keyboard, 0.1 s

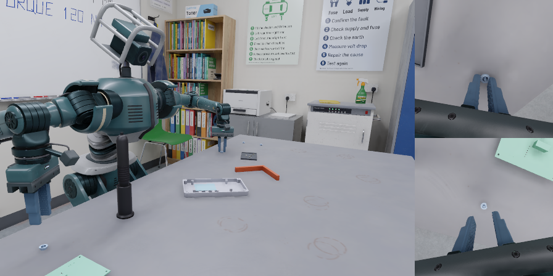R -351 296 541, 1 100 0, 5 0 -100, 30. L 85 363 1380, 0 100 0, -100 0 4, 14. Base. Camera 379, 1 22 98, 100 -2 0

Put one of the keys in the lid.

L> r8 x14
